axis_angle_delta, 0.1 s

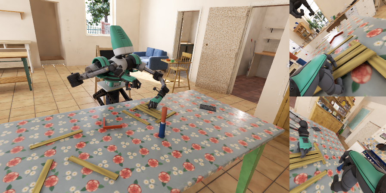R 549 -241 1007, 20 15 -97, 79 55 25, 25, tips 16 19 106, 16 75 107, 6 44 74, -10 40 66, -21 40 59. L 544 -10 769, -3 -24 -97, -1 97 -24, 23, tips 16 -21 106, 17 -73 107, 6 -44 66, -10 -42 57, -22 -41 51. Base. Camera 1343 -1031 1424, -61 70 -38, 74 67 6

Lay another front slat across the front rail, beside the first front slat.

right position: 0.0 0.0 0.0; gripper: 2.5; thumb: 0.0 0.0 0.0; index: 0.0 0.0 0.0; middle: 0.0 0.0 0.0; ring: 0.0 0.0 0.0; little: 0.0 0.0 0.0
left position: 0.0 -0.3 0.0; gripper: 2.5; thumb: -0.1 0.1 0.0; index: -0.1 -0.2 0.0; middle: 0.0 0.0 0.6; ring: 0.0 0.2 0.4; little: 0.1 0.1 0.4
base: 0.0 0.0 0.0
